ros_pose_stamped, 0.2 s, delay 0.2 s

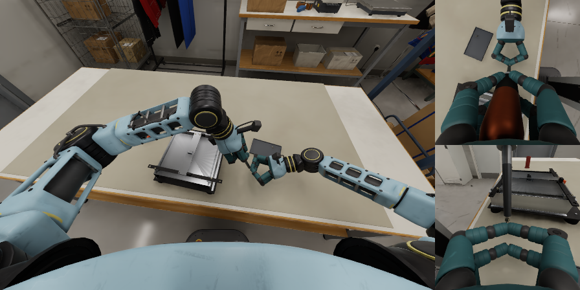R 369 -129 85, 0 91 -42, 100 0 0, 0, tips 19 -4 109, 19 5 109, -19 6 108, -19 -5 111. L 370 -73 223, 5 -43 -90, -100 -3 -5, 4, tips 21 10 128, 19 -11 129, -19 -2 129, -19 8 130. Base. Head 0 55. Camera 125 -2 622, 57 0 -82, 0 -100 0
right_pose: {position: {x: 0.3695, y: -0.1286, z: 0.0850}, orientation: {x: -0.597, y: -0.593, z: -0.382, w: 0.382}}
right_gripper: {position: 0.0000}
right_thumb: {thumb_x: 0.0186, thumb_y: -0.0037, thumb_z: 0.1090}
right_index: {index_x: 0.0186, index_y: 0.0047, index_z: 0.1089}
right_middle: {middle_x: -0.0186, middle_y: 0.0061, middle_z: 0.1078}
right_ring: {ring_x: -0.0186, ring_y: -0.0051, ring_z: 0.1106}
left_pose: {position: {x: 0.3696, y: -0.0732, z: 0.2235}, orientation: {x: 0.694, y: -0.684, z: 0.176, w: 0.139}}
left_gripper: {position: 0.0043}
left_thumb: {thumb_x: 0.0215, thumb_y: 0.0095, thumb_z: 0.1279}
left_index: {index_x: 0.0186, index_y: -0.0110, index_z: 0.1293}
left_middle: {middle_x: -0.0186, middle_y: -0.0020, middle_z: 0.1286}
left_ring: {ring_x: -0.0186, ring_y: 0.0077, ring_z: 0.1304}
base: {forward: 0.0000, left: 0.0000, turn_left: 0.000}
head: {pan: -0.001, tilt: 0.961}

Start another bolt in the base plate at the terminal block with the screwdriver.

right_pose: {position: {x: 0.3693, y: -0.1266, z: 0.0907}, orientation: {x: -0.597, y: -0.594, z: -0.381, w: 0.381}}
right_thumb: {thumb_x: 0.0186, thumb_y: -0.0007, thumb_z: 0.1070}
right_index: {index_x: 0.0186, index_y: 0.0007, index_z: 0.1059}
right_middle: {middle_x: -0.0186, middle_y: 0.0030, middle_z: 0.1064}
right_ring: {ring_x: -0.0186, ring_y: 0.0011, ring_z: 0.1062}
left_pose: {position: {x: 0.3696, y: -0.0730, z: 0.2244}, orientation: {x: 0.694, y: -0.684, z: 0.176, w: 0.139}}
left_gripper: {position: 0.0002}
left_thumb: {thumb_x: 0.0186, thumb_y: -0.0051, thumb_z: 0.1197}
left_index: {index_x: 0.0186, index_y: 0.0160, index_z: 0.1123}
left_middle: {middle_x: -0.0186, middle_y: 0.0239, middle_z: 0.1094}
left_ring: {ring_x: -0.0186, ring_y: -0.0235, ring_z: 0.1092}
base: {forward: 0.0000, left: 0.0001, turn_left: 0.000}
